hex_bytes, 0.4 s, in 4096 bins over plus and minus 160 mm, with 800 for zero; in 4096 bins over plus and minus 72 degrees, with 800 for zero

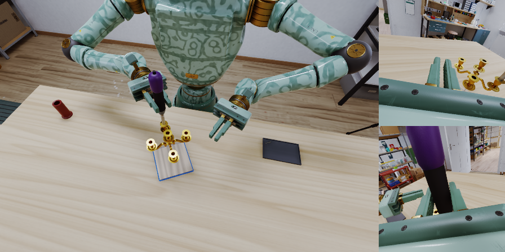R -78 406 354, 53 0 -85, -85 0 -53, 29. L 79 474 294, -60 10 -79, -80 0 60, 9. Base. Camera 690, 0 82 57, 100 0 0

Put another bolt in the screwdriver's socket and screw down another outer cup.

7E67FF7FC800800800FCB800800800800800800EA3800800800
